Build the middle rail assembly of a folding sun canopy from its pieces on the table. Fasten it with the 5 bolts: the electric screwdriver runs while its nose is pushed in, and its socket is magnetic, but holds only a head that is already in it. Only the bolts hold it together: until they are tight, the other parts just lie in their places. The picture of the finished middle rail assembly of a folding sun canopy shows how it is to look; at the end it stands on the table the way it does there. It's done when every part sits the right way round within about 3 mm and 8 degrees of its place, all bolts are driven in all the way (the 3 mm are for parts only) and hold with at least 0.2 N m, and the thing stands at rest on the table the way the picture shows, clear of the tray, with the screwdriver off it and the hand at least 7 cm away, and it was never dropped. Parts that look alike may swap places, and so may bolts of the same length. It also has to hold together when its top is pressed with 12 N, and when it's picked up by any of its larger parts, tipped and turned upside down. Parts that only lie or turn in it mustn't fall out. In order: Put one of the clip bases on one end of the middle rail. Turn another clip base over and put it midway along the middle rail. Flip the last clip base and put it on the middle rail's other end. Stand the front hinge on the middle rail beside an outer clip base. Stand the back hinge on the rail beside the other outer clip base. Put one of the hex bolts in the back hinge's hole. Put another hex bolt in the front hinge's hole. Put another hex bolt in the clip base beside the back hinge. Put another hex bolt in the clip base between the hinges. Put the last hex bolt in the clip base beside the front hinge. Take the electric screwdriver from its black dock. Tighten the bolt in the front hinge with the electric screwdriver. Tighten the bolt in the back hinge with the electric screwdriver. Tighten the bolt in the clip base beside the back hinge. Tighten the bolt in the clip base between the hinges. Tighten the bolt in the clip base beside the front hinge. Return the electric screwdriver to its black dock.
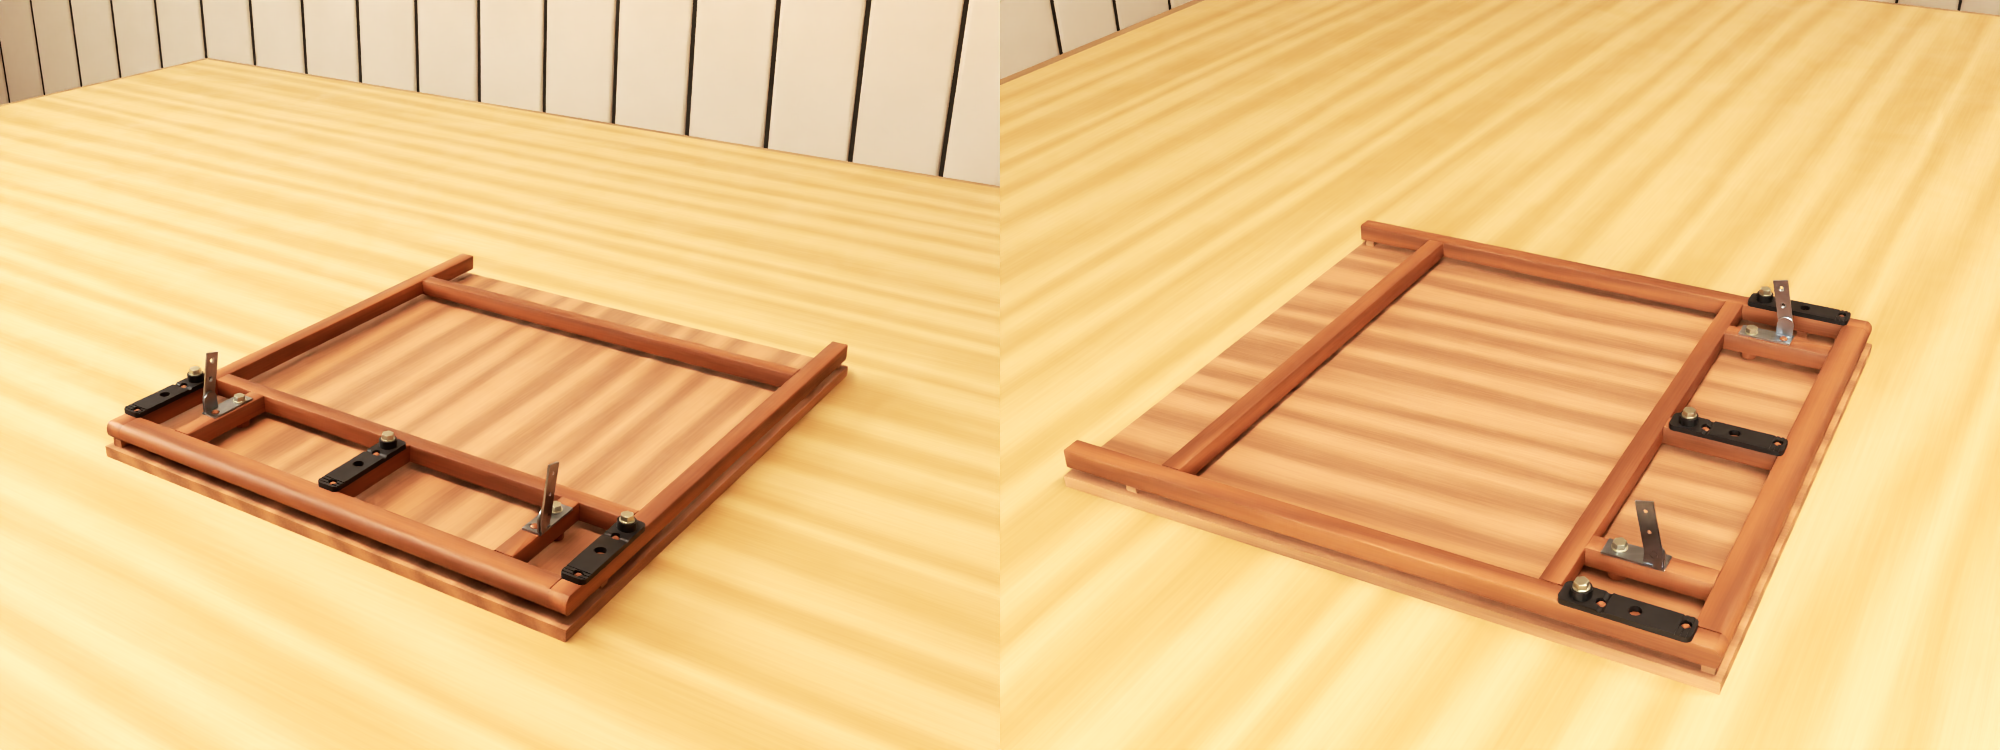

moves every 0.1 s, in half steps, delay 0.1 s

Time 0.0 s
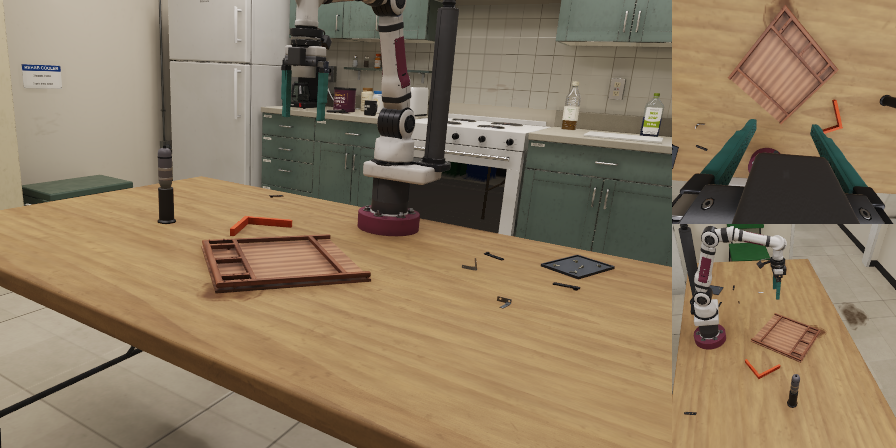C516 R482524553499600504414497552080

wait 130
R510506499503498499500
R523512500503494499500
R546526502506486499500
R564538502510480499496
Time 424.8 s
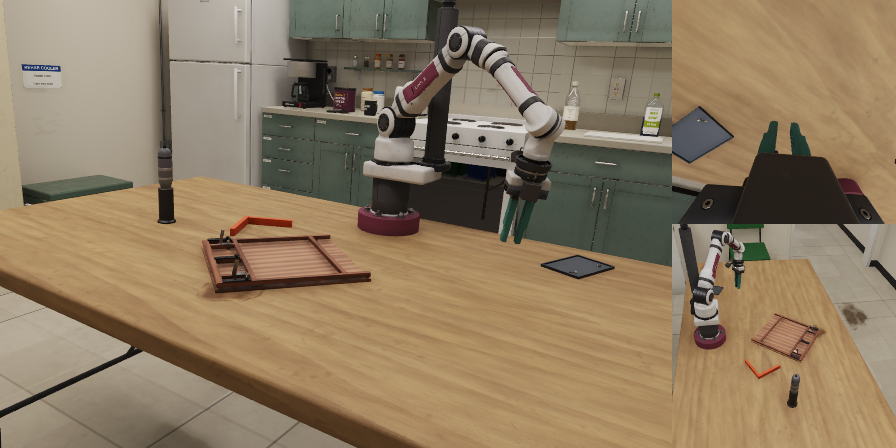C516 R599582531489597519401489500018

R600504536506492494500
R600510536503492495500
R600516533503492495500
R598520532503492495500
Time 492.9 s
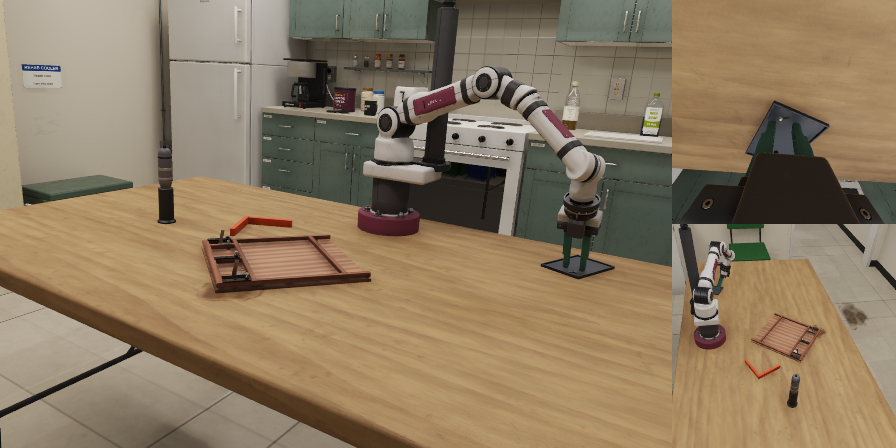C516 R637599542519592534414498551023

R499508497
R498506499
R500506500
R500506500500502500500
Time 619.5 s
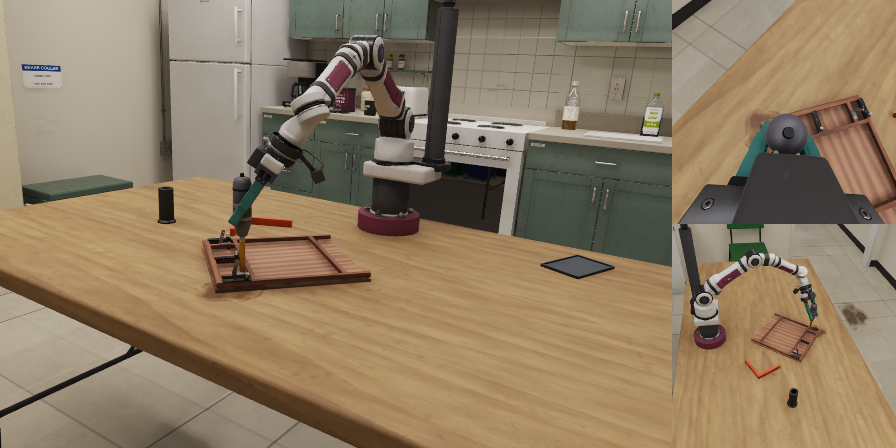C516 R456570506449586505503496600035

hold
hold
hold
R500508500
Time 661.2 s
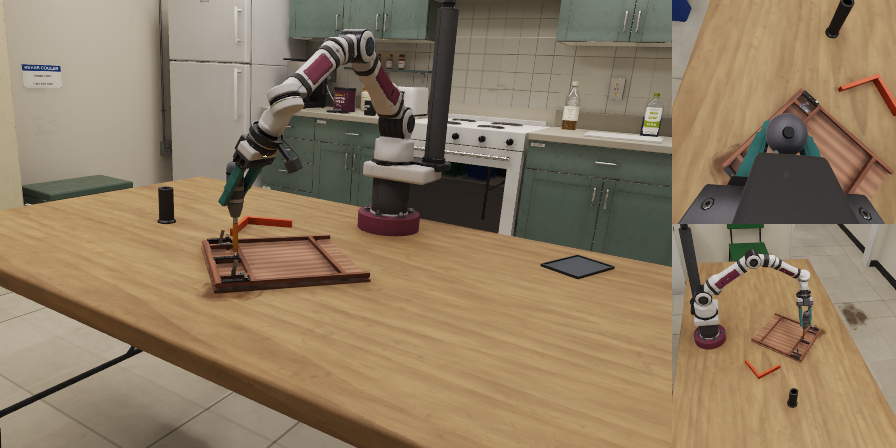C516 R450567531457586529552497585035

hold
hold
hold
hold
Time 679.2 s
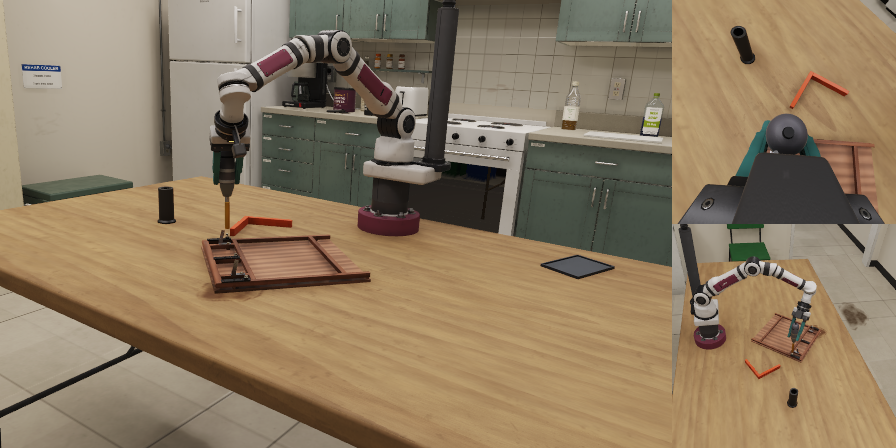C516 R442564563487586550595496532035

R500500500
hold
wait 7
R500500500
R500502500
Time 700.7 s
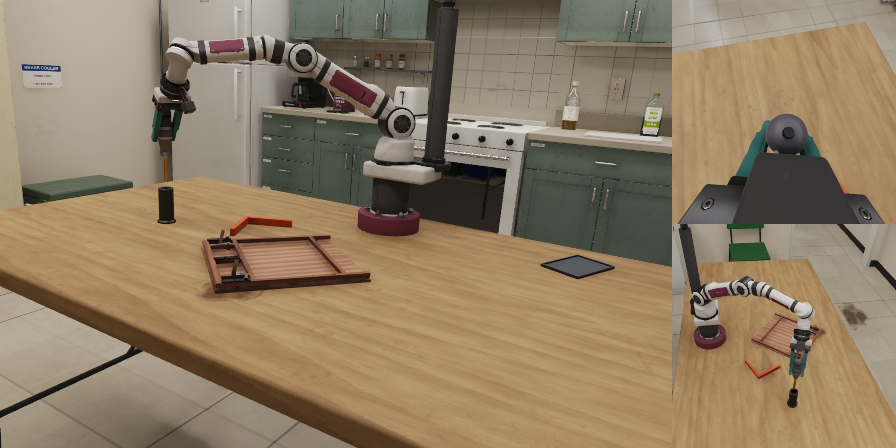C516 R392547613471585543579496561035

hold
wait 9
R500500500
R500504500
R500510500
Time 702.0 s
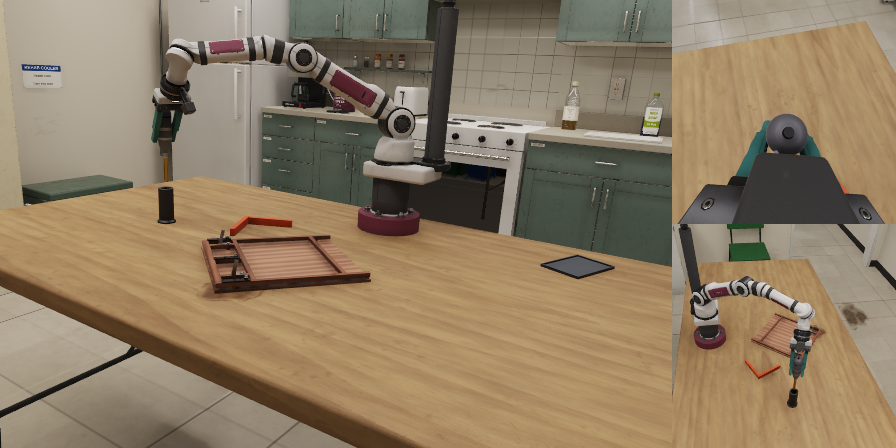C516 R392548612470585543579496562035

R498520499
R498532499
R498544499
R500554500
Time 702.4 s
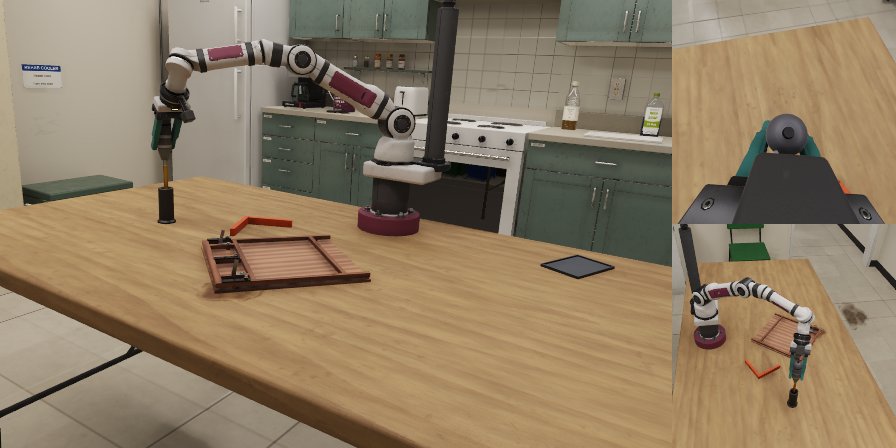C516 R391553612470585543579496561035

R500558500
R500560500
R501552498
R503542499
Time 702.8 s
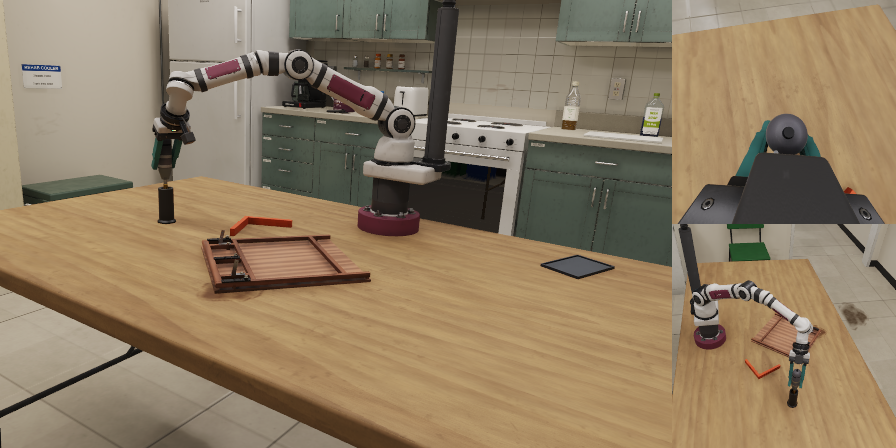C516 R391567612470585543579496562035

R501530498
R500520500
R500514500
R500508500
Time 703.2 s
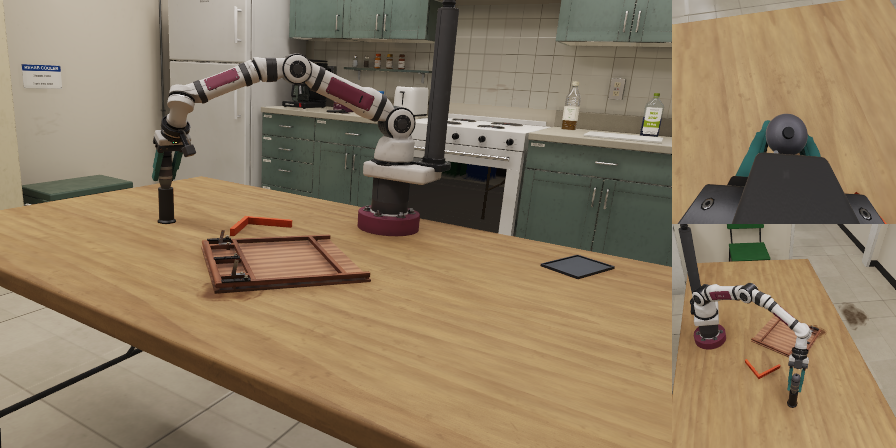C516 R391573612470585543579496562035

hold
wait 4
R501502498500498500525
hold
hold
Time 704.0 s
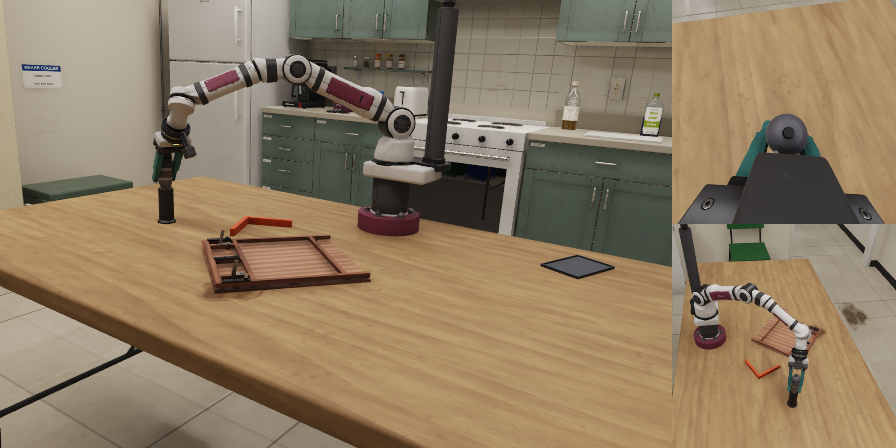C516 R391573612470585543578496562035

hold
hold
hold
hold
R500492500
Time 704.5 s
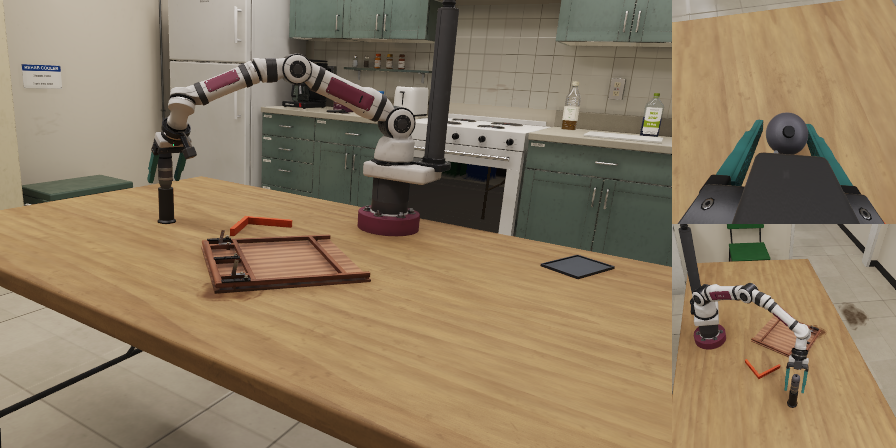C516 R391574612470585543578496562060

R500480500500502500503
R502460501
R502438501500500500506
R500424500
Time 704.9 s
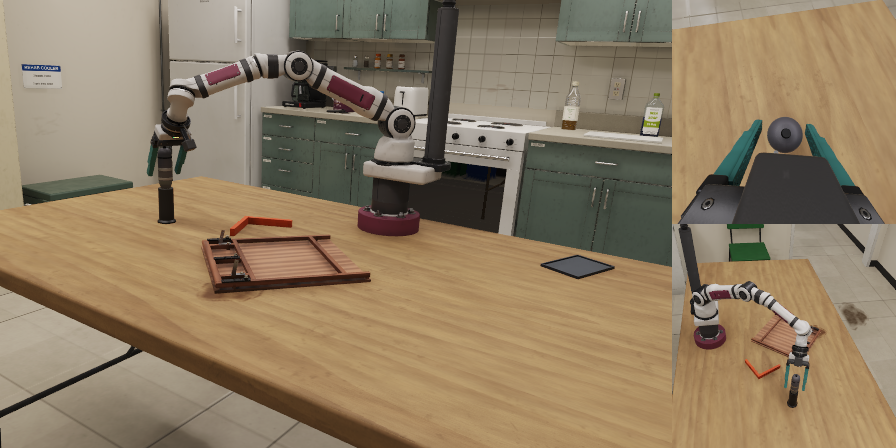C516 R391567612470585543579496562066

R497418501500500500503
R497422501
R499426502
R500442500
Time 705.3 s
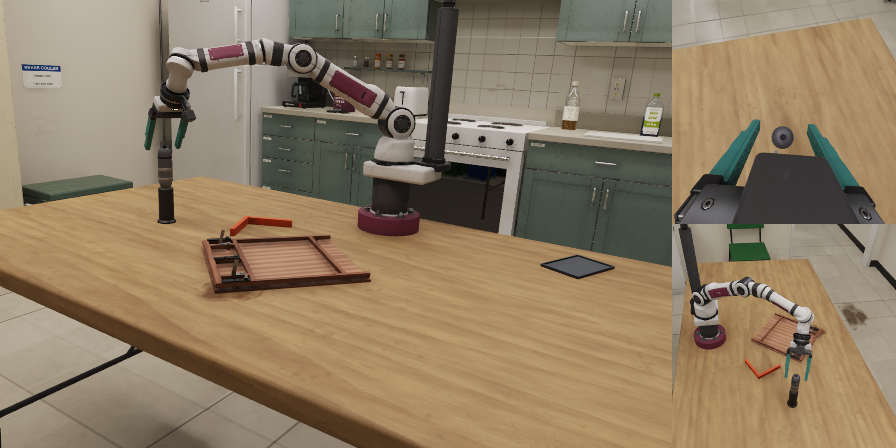C516 R391550612470585543578497562069

R500462500
R500480500
hold
hold
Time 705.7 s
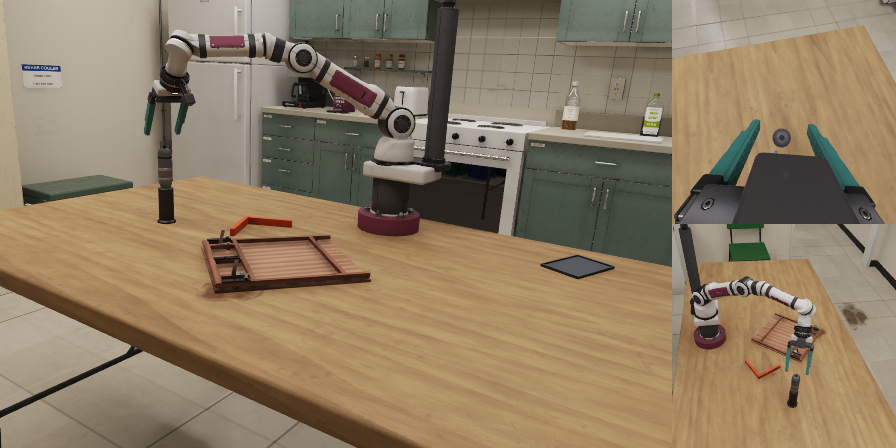C516 R391543612470585543579496562069

hold
hold
hold
hold
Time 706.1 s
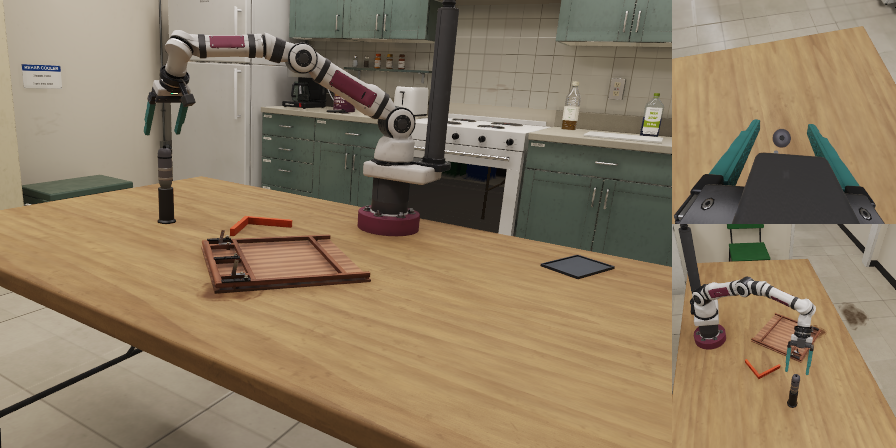C516 R391543612470585543579496562069

hold
hold
hold
hold
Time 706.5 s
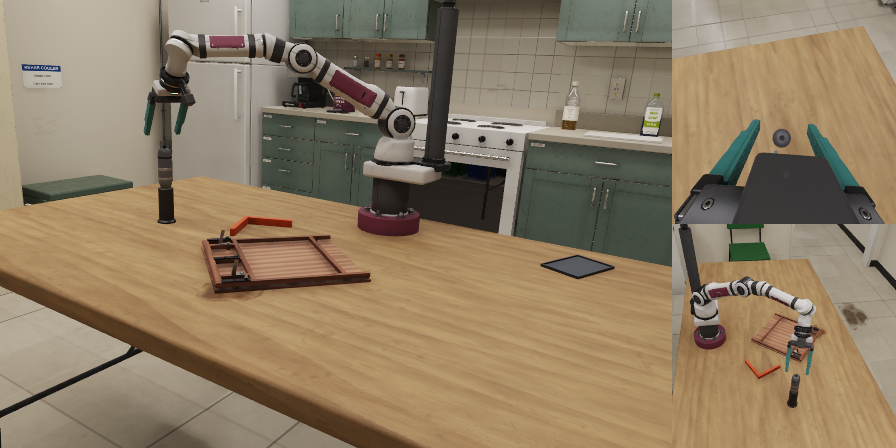C516 R391543612470585543579496562069

done
